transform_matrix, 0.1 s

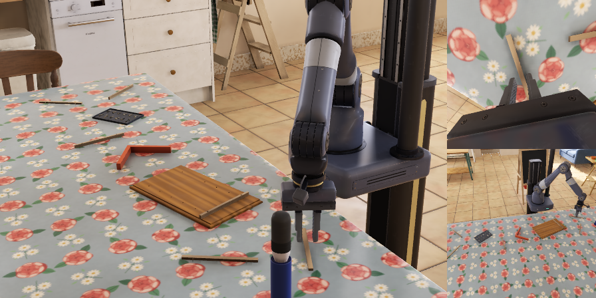R 378 352 33, 0 0 -100, 89 -45 0, 23. Base. Camera 1059 1388 773, -39 -83 -40, -90 44 -3
matrix: 0.451 0.893 0.000 0.378 0.893 -0.451 0.000 0.352 0.000 0.000 -1.000 0.033; gripper: 0.023
base: 0.000 0.000 0.000

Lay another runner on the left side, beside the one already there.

matrix: 0.451 0.893 0.000 0.381 0.893 -0.451 -0.001 0.355 -0.001 0.000 -1.000 0.018; gripper: 0.020
